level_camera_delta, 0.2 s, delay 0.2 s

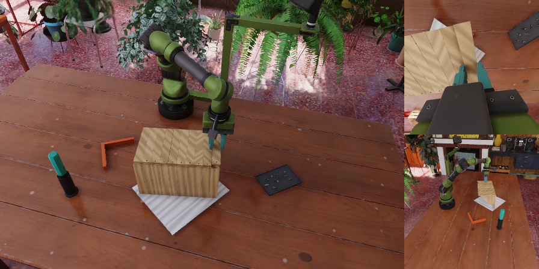R 65 690 664, 1 100 1, 100 -1 -5, 26. Camera 887, 2 70 72, 100 -2 0

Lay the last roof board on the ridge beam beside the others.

R500507499500500500493
